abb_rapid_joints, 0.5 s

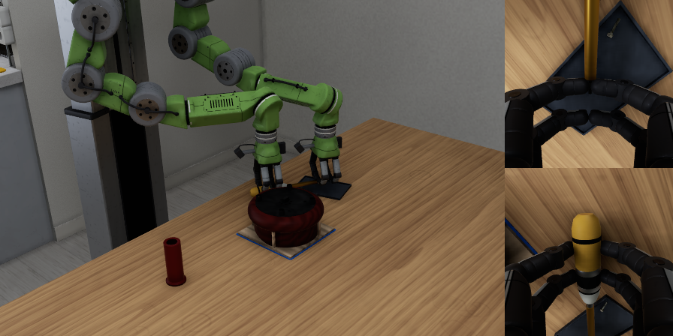R joints -39 -20 70 41 36 -111 -63, 395 55 35, 1 -1 -100, -74 67 -1, 22, tips 18 -20 145, 18 18 144, -18 18 145, -18 -20 145. L joints -2 -13 70 30 33 -105 -7, 509 181 25, 0 0 -100, -74 67 0, 1, tips 18 9 130, 18 -8 130, -18 -8 129, -18 8 129. Torso joints 727. Base. Camera 1258 -1321 883, -50 75 -43, 84 54 -4
T_ROB_R: MoveAbsJ [-38.9,-19.7,69.7,41.5,36.0,-111.1,-62.8], vmax, fine, tool0;
T_ROB_R: g_MoveTo 22.5;
T_ROB_R: Set_thumb [18.2,-20.5,144.9];
T_ROB_R: Set_index [18.4,18.0,144.4];
T_ROB_R: Set_middle [-18.4,18.4,144.6];
T_ROB_R: Set_ring [-18.4,-19.9,145.1];
T_ROB_L: MoveAbsJ [-2.1,-12.8,70.0,30.1,33.5,-105.4,-6.6], vmax, fine, tool0;
T_ROB_L: g_MoveTo 0.6;
T_ROB_L: Set_thumb [18.3,9.0,129.9];
T_ROB_L: Set_index [18.4,-7.6,130.1];
T_ROB_L: Set_middle [-18.4,-7.6,128.8];
T_ROB_L: Set_ring [-18.4,7.9,129.1];
Set_torso [727.5];
Set_base [0.0,0.0,0.0];

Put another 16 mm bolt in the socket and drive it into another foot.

T_ROB_R: MoveAbsJ [-38.6,-25.0,72.2,44.7,36.3,-111.7,-62.9], vmax, fine, tool0;
T_ROB_R: g_MoveTo 7.9;
T_ROB_R: Set_thumb [17.7,6.6,131.9];
T_ROB_R: Set_index [18.9,-17.9,124.9];
T_ROB_R: Set_middle [-17.4,-19.6,122.6];
T_ROB_R: Set_ring [-17.4,20.0,121.1];
T_ROB_L: g_MoveTo 3.7;
T_ROB_L: Set_thumb [18.3,9.2,129.8];
T_ROB_L: Set_index [18.4,-9.6,130.1];
T_ROB_L: Set_middle [-18.4,-10.0,130.2];
T_ROB_L: Set_ring [-18.4,9.6,130.0];
